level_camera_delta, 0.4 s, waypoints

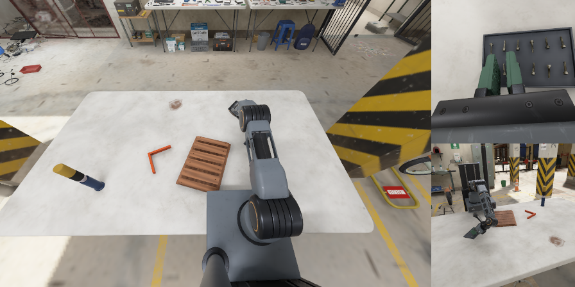R 252 693 548, 71 55 -45, -54 0 -84, 13. Base. Camera 733, 0 83 55, 100 0 0

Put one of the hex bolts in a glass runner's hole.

R502514502500501500500
